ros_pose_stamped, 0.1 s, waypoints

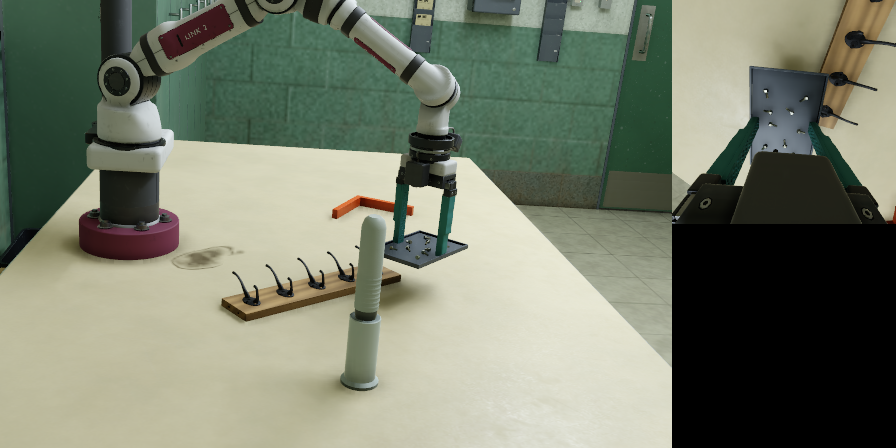R 483 -159 845, 0 -1 -100, -74 68 -1, 69. Camera 238 -1351 1252, 9 95 -31, 99 -7 8
pose: {position: {x: 0.4826, y: -0.1588, z: 0.8454}, orientation: {x: 0.401, y: -0.916, z: 0.004, w: 0.001}}
gripper: {position: 0.0694}

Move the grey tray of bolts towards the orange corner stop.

pose: {position: {x: 0.4780, y: -0.0884, z: 0.8587}, orientation: {x: 0.433, y: -0.901, z: 0.003, w: -0.001}}
gripper: {position: 0.0789}
